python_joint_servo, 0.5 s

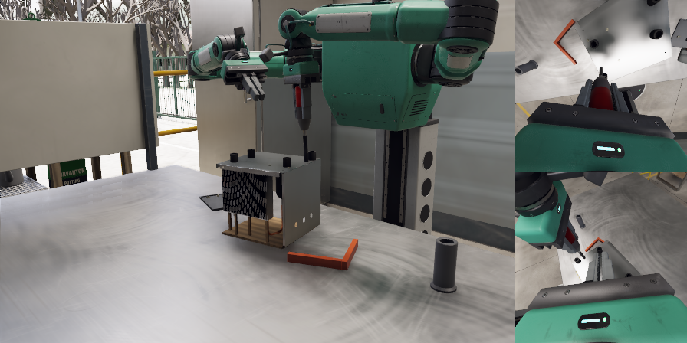R joints 91 43 -82 113 -80 43 -7, 567 -8 350, 21 79 -57, 97 -26 0, 5. L joints 103 31 -90 109 102 -96 55, 513 94 305, -1 7 -100, -39 -92 -6, 34. Torso joints 615. Camera 1343 865 438, -64 -73 -24, -75 67 -3
right.servo_j([1.587, 0.755, -1.436, 1.974, -1.403, 0.744, -0.122])
right.gripper.move(0.005)
left.servo_j([1.800, 0.537, -1.578, 1.896, 1.781, -1.683, 0.958])
left.gripper.move(0.034)
torso.move(0.615)

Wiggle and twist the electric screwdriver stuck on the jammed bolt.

right.servo_j([1.587, 0.754, -1.435, 1.973, -1.402, 0.744, -0.124])
right.gripper.move(0.008)
left.servo_j([1.799, 0.541, -1.582, 1.887, 1.793, -1.674, 1.122])
left.gripper.move(0.000)
